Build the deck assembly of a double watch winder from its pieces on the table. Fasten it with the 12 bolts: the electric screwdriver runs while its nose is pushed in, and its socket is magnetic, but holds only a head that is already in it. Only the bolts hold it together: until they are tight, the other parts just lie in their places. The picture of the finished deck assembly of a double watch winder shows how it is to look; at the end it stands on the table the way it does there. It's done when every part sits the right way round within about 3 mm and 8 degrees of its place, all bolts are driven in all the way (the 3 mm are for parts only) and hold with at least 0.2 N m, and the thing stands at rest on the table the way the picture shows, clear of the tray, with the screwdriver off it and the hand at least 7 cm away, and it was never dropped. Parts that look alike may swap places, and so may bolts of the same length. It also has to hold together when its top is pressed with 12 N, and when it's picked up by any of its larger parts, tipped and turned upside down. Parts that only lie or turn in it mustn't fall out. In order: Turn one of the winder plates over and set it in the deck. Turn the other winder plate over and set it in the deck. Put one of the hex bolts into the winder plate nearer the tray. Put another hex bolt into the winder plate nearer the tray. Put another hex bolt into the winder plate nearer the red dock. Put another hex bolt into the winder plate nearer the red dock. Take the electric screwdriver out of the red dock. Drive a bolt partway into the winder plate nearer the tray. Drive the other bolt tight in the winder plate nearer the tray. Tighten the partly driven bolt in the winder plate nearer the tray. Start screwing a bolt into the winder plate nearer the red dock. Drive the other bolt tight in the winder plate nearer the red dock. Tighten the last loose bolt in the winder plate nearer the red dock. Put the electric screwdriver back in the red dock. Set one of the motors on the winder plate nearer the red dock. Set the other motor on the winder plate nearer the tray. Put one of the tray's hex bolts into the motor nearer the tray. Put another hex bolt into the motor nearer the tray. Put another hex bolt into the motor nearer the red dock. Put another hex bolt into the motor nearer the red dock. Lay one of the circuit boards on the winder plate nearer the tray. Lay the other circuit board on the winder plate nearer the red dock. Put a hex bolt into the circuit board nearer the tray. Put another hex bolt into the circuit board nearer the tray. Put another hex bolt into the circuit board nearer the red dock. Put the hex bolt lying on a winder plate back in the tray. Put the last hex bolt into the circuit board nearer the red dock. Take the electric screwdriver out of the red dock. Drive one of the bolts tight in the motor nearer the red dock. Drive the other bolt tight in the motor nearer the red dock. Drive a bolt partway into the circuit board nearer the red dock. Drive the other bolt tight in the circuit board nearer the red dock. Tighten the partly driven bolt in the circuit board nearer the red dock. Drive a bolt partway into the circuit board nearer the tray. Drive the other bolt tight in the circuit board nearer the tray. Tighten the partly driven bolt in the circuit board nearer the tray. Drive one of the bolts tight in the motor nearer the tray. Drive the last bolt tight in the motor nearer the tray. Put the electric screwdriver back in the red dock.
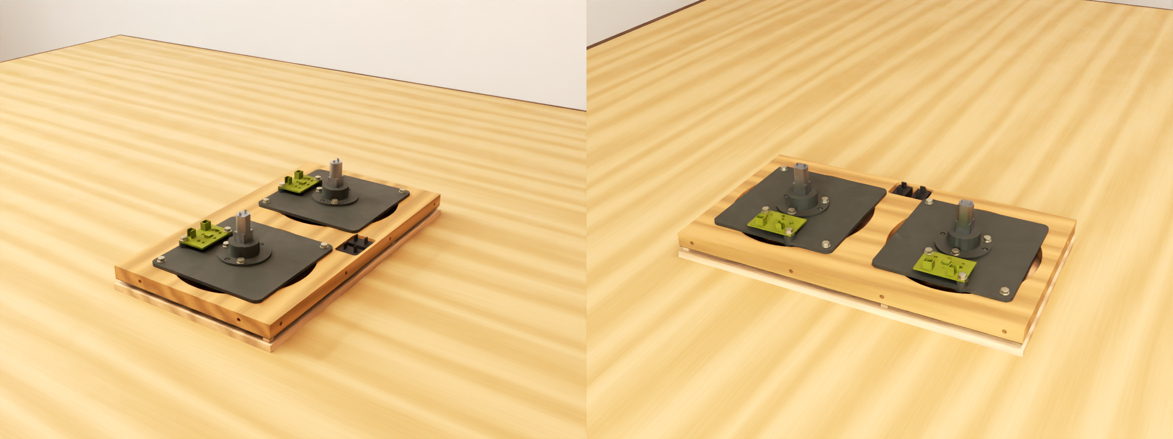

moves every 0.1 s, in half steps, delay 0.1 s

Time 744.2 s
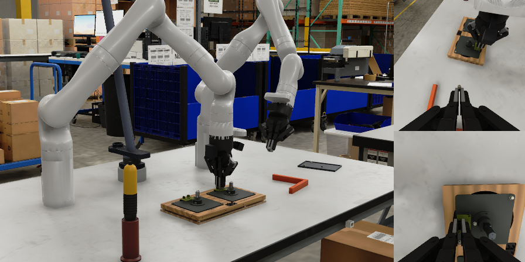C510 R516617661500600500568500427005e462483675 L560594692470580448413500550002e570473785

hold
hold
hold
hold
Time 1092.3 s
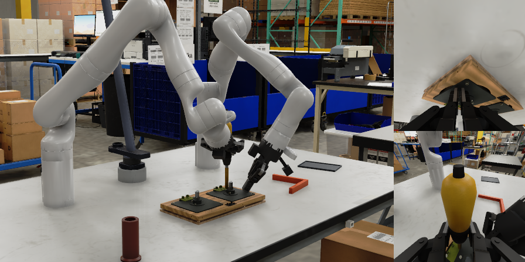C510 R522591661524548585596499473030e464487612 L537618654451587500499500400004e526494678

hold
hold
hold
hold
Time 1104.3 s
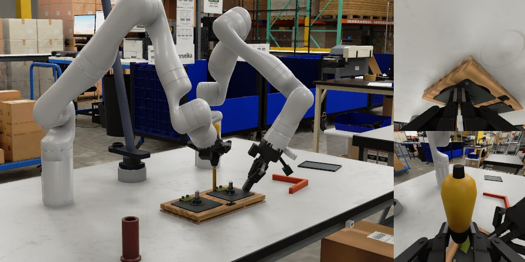C510 R512591658524548584596499473030e461484611 L537618654451587500499500400004e526494678

R497506497
R497496497
R499486499
R500470497
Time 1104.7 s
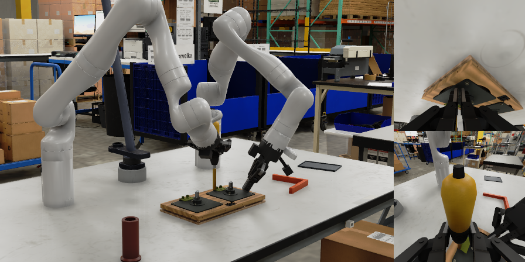C510 R512590658524548584596499473030e460483611 L537618654451587500499500400004e526494678

R503448497
R514442495
R526456495
R537478490
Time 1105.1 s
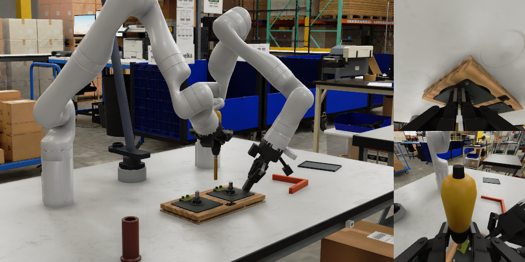C510 R515580657524549584596499473030e455478614 L537618654451587500499500400004e526494678

R540506490
R530526494
R516530496
R506524497
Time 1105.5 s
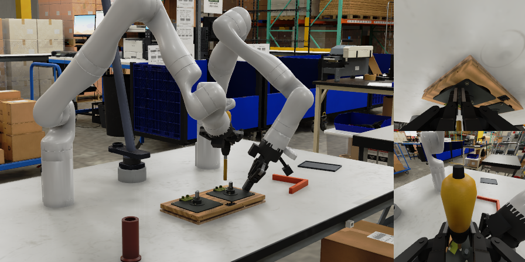C510 R521584656523549584596499474030e460483612 L537618654451587500499500400004e526494678

R501514499
R500506500
R500502500
hold
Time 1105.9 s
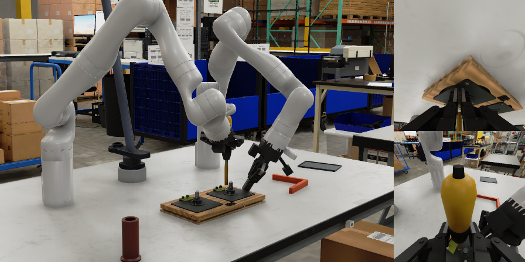C510 R521586656524549584596499473030e461484612 L537618654451587500499500400004e526494678

hold
hold
hold
hold
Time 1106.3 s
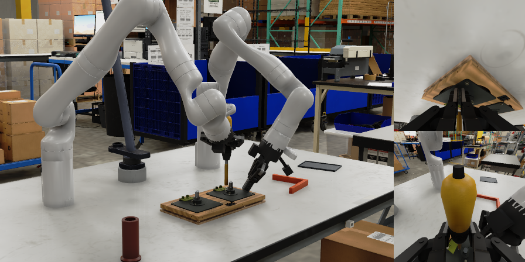C510 R521586656524549584596499473030e461484612 L537618654451587500499500400004e526494678

hold
hold
hold
hold
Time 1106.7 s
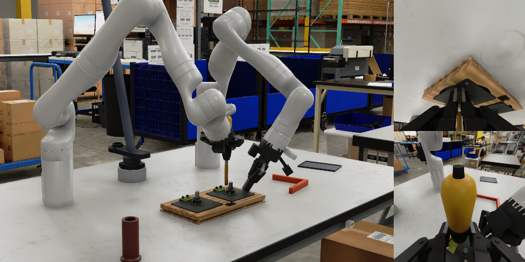C510 R521586656524549584596499473030e461484612 L537618654451587500499500400004e526494678

R499500499
R499506496503500497500
R497510491506500497500
R496510493506500497500
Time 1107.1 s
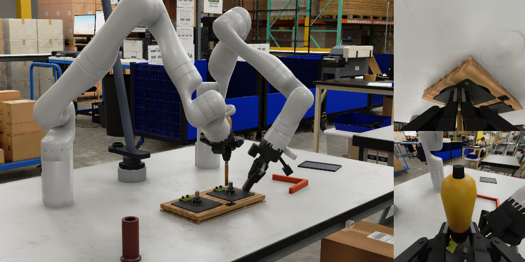C510 R521587655524547585596499473030e462486610 L537618654451587500499500400004e526494678

R497506494506500497500
R497508497
R497508497
R499506501
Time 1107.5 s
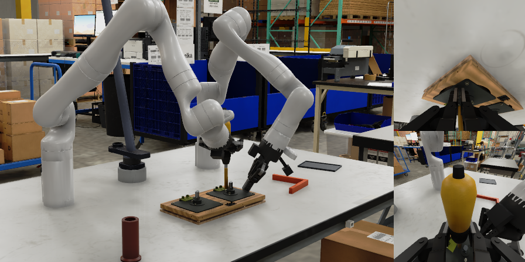C510 R520589654525544586596498473030e463488607 L537618654451587500499500400004e526494678

R499508501
R497510500
R497512500
R497514500
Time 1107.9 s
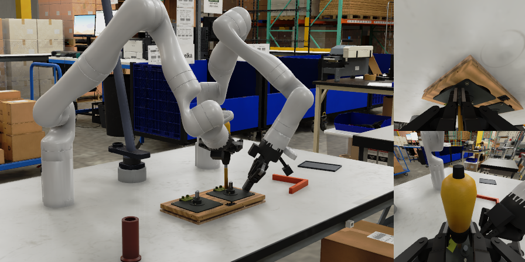C510 R520589654525544586596497473030e463488607 L537618654451587500499500400004e526494678

R497514500
hold
R499510501
R497510500
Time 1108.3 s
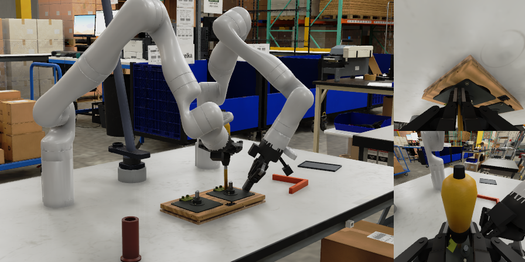C510 R520590654525544586596498473030e464489607 L537618654451587500499500400004e526494678

hold
R496506498
R499508501497500503500
R503508506493500507500
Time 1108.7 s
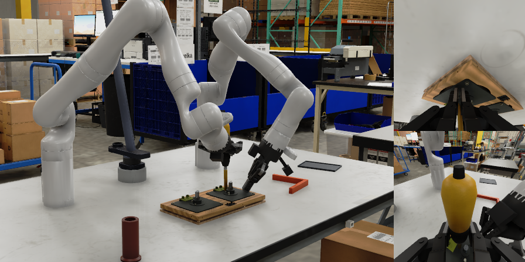C510 R520590654525544586596497473030e463489607 L537618654451587500499500400004e526494678

R504506510490500507500
hold
hold
hold
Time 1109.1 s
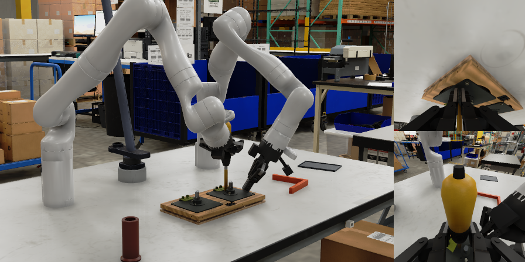C510 R521590655524548584596498473030e463486610 L537618654451587500499500400004e526494678

hold
hold
hold
R499510499
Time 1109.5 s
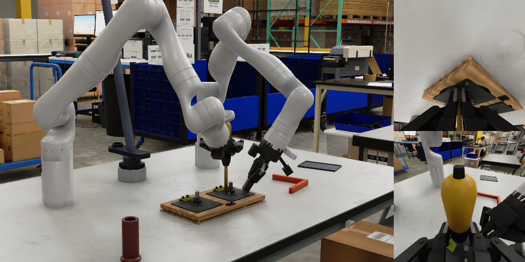C510 R521590655524548584596498473030e463487610 L537618654451587500499500400004e526494678

R499512499
R499514499
R500512500
R499512501e508504509
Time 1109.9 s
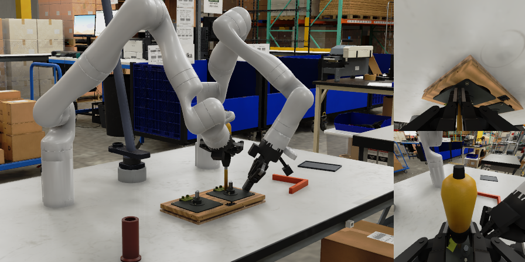C510 R521591655524548584596499473030e464487610 L537618654451587500499500400004e526494678

R497512503
R496512501
R497512500
R497512497
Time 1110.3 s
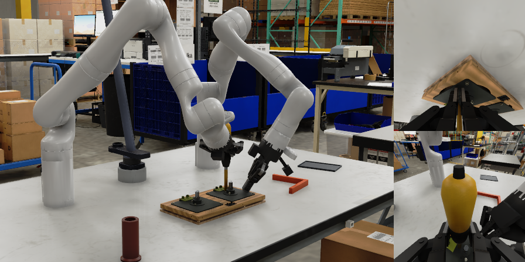C510 R521591655525549584596498473030e464487611 L537618654451587500499500400004e526494678

hold
R499512499
hold
hold
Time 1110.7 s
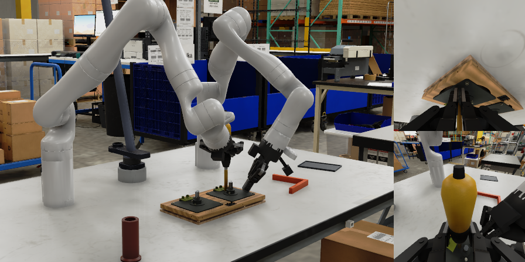C510 R521591655524548584596498473030e464487610 L537618654451587500499500400004e526494678

R497512500
R499514499
hold
R499514499
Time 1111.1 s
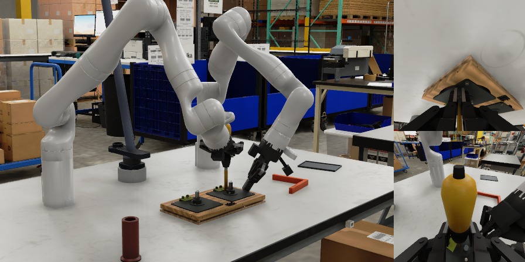C510 R521591655524548584596499473030e464487610 L537618654451587500499500400004e526494678

R497516500
hold
hold
hold
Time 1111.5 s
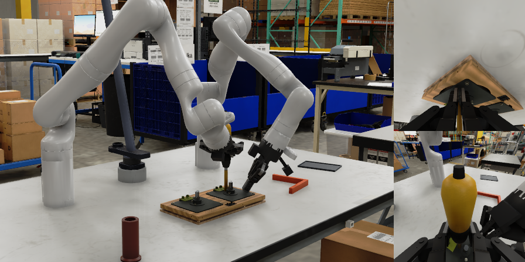C510 R521592655524548584596498473030e464487610 L537618654451587500499500400004e526494678

hold
hold
hold
hold
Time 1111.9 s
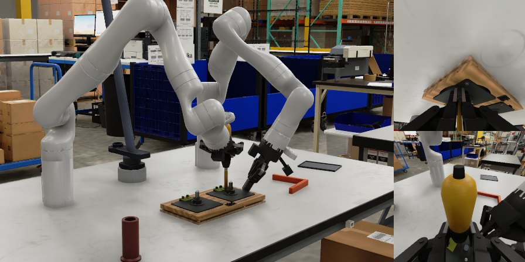C510 R521592655524548584596498473030e464487610 L537618654451587500499500400004e526494678

hold
hold
hold
hold
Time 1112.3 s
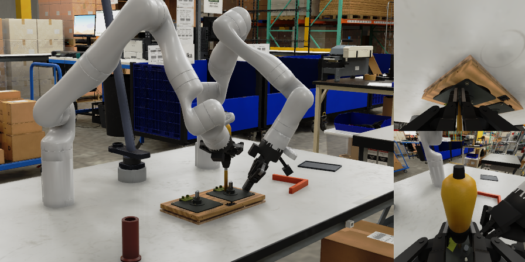C510 R521592655524548584596498473030e464488610 L537618654451587500499500400004e526494678

hold
hold
hold
hold
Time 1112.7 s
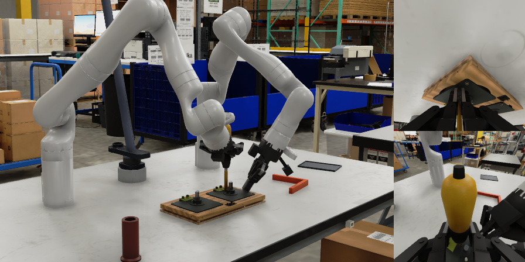C510 R521592655524548584596498473030e464488610 L537618654451587500499500400004e526494678

hold
hold
hold
hold
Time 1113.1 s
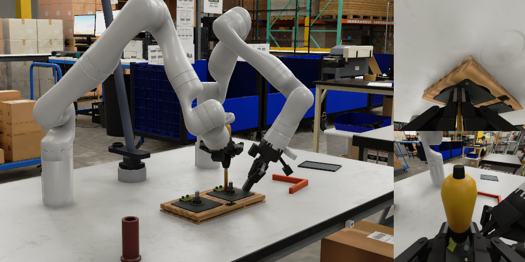C510 R521592655524548584596498473030e464488610 L537618654451587500499500400004e526494678

hold
hold
hold
hold
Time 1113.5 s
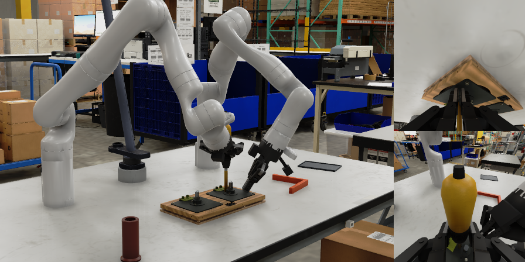C510 R521592655524548584596498473030e464488610 L537618654451587500499500400004e526494678

hold
hold
hold
hold
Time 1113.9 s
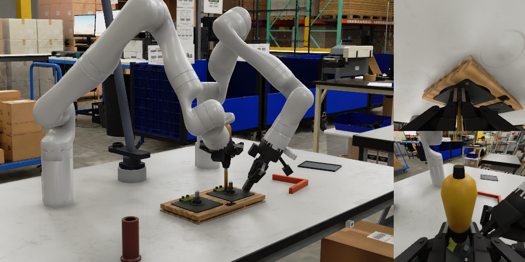C510 R521592655524548584596498473030e464488610 L537618654451587500499500400004e526494678

hold
hold
hold
hold
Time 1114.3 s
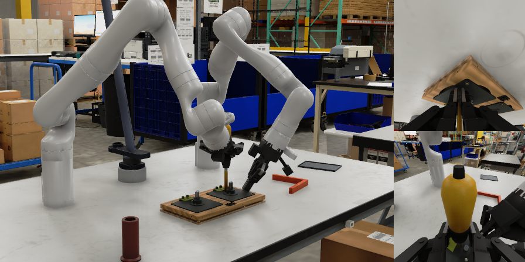C510 R521592655524548584596498473030e464488610 L537618654451587500499500400004e526494678

hold
hold
hold
hold
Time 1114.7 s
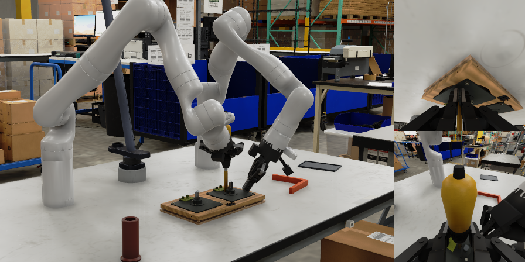C510 R521592655524548584596498473030e464488610 L537618654451587500499500400004e526494678

hold
hold
hold
hold
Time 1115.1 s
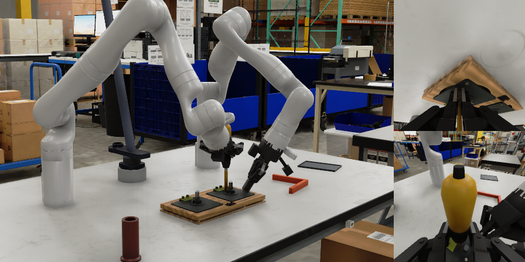C510 R521592655524548584596498473030e464488610 L537618654451587500499500400004e526494678

hold
hold
hold
hold
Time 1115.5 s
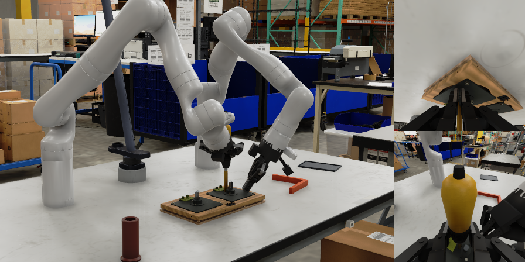C510 R521592655524548584596498473030e464488610 L537618654451587500499500400004e526494678

hold
hold
hold
hold
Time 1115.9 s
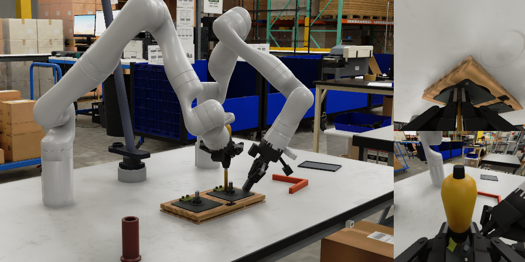C510 R521592655524548584596498473030e464488610 L537618654451587500499500400004e526494678

hold
hold
hold
hold
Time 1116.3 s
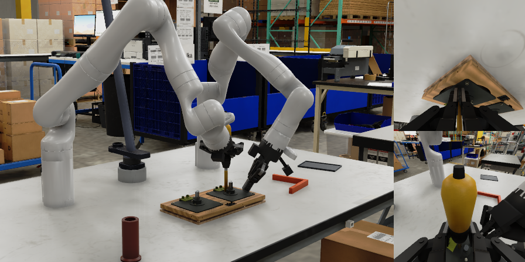C510 R521592655524548584596498473030e464488610 L537618654451587500499500400004e526494678

hold
hold
hold
R497508497
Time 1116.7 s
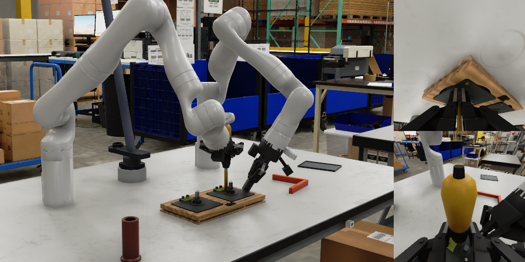C510 R521592655524548584596498473030e464488610 L537618654451587500499500400004e526494678

R497504497
R496494498
R497482500
R497464497
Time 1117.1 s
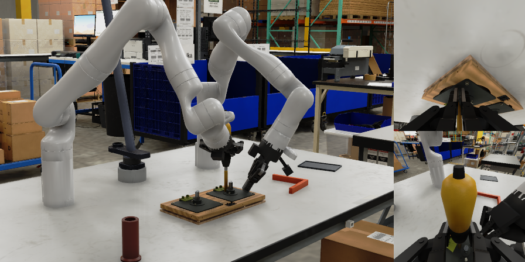C510 R520591655525548584596498473030e464487611 L537618654451587500499500400004e526494678

R500442494
R506444483
R509460475
R513486466500500500500
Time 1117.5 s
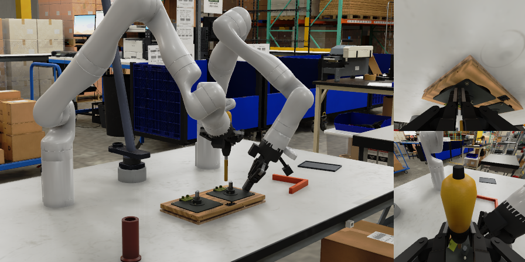C510 R521580652524549583596499473030e459481612 L537618654451587500499500400004e526494678

R510514469
R506530483
R504528493
R501518501
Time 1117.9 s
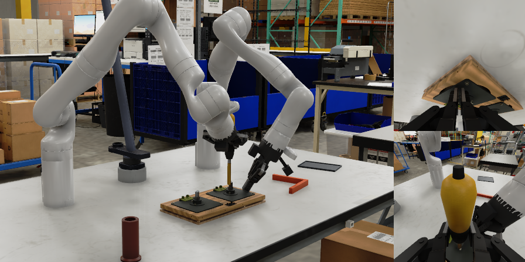C510 R523585648524549584596499473030e462486609 L537618654451587500499500400004e526494678

R500510500
hold
hold
hold
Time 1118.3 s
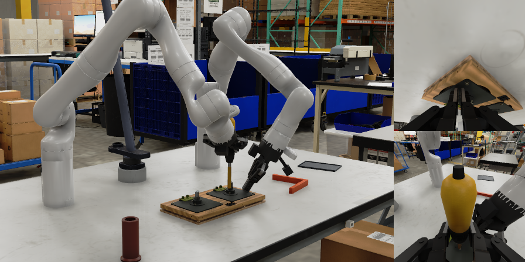C510 R523586648524549584596499473030e462486609 L537618654451587500499500400004e526494678

hold
hold
hold
hold
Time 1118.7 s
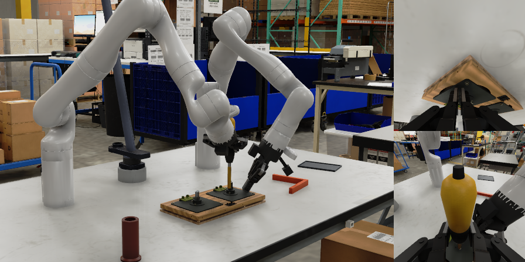C510 R523586648524549584596499473030e462486609 L537618654451587500499500400004e526494678

hold
hold
hold
R501500499
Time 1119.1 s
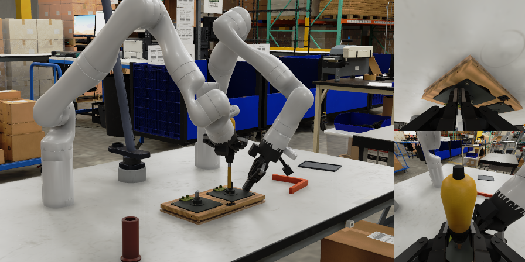C510 R523586648524549584596499473030e462486609 L537618654451587500499500400004e526494678

R507506499501500504500
R511510498501500510500
R513512499500500511500
R511508498500500508500
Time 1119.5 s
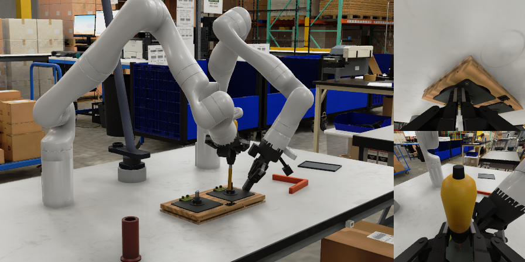C510 R525588648521550584596504473030e465489609 L537618654451587500499500400004e526494678

R507508499500500506500
R503506500
R501504499501500501500
R499504499
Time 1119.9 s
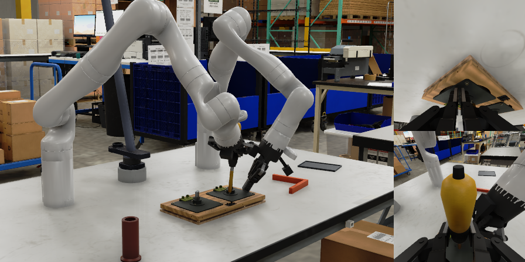C510 R526589648520551584596507473030e466490609 L537618654451587500499500400004e526494678

R499506499
R497506500
R497508500
R499510499
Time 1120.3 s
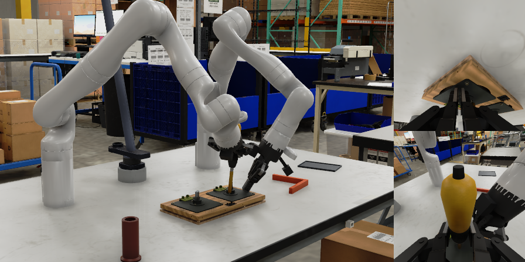C510 R526590647520550584596507473030e466491608 L537618654451587500499500400004e526494678

R500510500
R499510501
hold
R497508500
